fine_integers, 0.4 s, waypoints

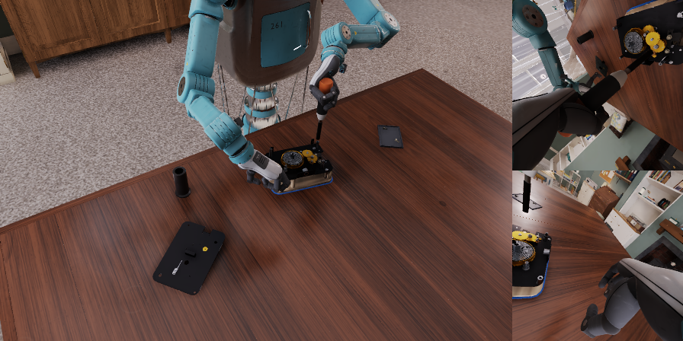R 573 -382 892, -6 8 -99, 83 56 -1, 23, tips 17 21 106, 17 73 108, 7 43 74. L 551 -146 1051, 95 -16 -27, 23 94 24, 0, tips 36 -66 100, 20 -34 73, 5 -34 72. Base. Camera 1149 -814 1698, -58 39 -72, 56 83 0
57297,-38153,89182,-14247,-26952,-641,2258,1659,2050,10629,1678,7309,10793,667,4307,7418,55052,-14590,105142,3865,18043,555,0,3633,-6564,10044,1953,-3364,7343,540,-3361,7233,0,0,0

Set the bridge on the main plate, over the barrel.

57282,-38142,89193,-14273,-26955,-642,2309,1704,2043,10613,1680,7316,10788,666,4309,7429,55023,-14575,105201,3878,18100,556,0,3444,-7165,9846,2153,-4563,5543,579,-4264,5139,2,-1716,3
